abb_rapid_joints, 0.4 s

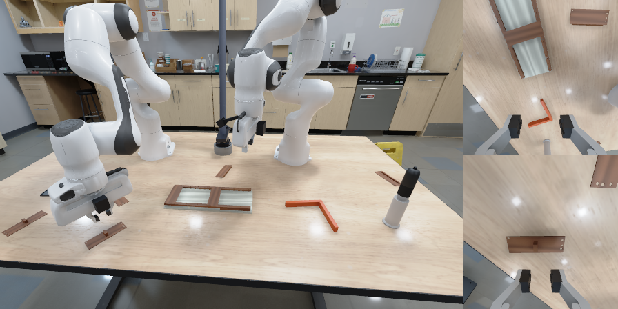R joints 1 24 6 129 -5 28 -43, 593 -291 77, -1 0 -100, -81 59 1, 24. L joints 24 -16 10 153 5 44 -75, 391 137 227, -2 0 -100, -96 28 2, 47. Camera 1050 144 532, -88 -8 -46, -9 100 -1
T_ROB_R: MoveAbsJ [1.1,24.0,5.9,128.9,-4.8,28.0,-43.2], vmax, fine, tool0;
T_ROB_R: g_MoveTo 24.1;
T_ROB_L: MoveAbsJ [24.5,-16.1,9.7,152.9,4.6,44.1,-75.4], vmax, fine, tool0;
T_ROB_L: g_MoveTo 47.0;

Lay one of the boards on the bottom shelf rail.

T_ROB_R: MoveAbsJ [1.2,26.3,5.6,128.8,-5.4,25.7,-43.3], vmax, fine, tool0;
T_ROB_L: MoveAbsJ [33.6,-11.5,12.7,157.6,4.3,35.2,-95.7], vmax, fine, tool0;
